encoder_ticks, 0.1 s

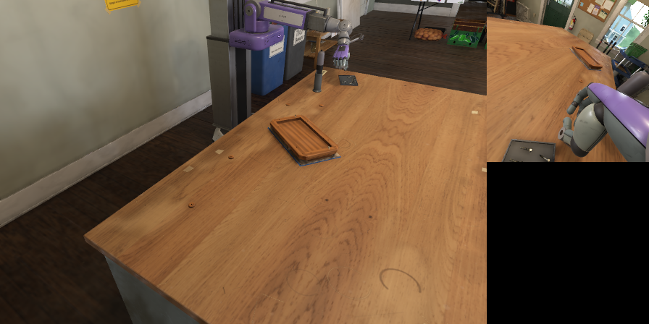R joints 0 85 84 -39 -73 97, 681 -106 90, 21 0 -98, 10 -99 2, 0, tips 17 36 104, 19 59 104, 7 36 87, -8 31 78, -18 32 71. Torso joints 595. Base. Camera 1205 -1810 698, -47 67 -58, 82 57 -2
2045,3009,84,1605,1220,3149,0,17,36,104,19,59,104,7,36,87,-8,31,78,-18,32,71,595,0,0,2048

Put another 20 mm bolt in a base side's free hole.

2006,2973,87,1613,1221,3143,0,17,36,104,19,59,105,7,36,87,-8,31,78,-18,32,71,595,0,0,2048
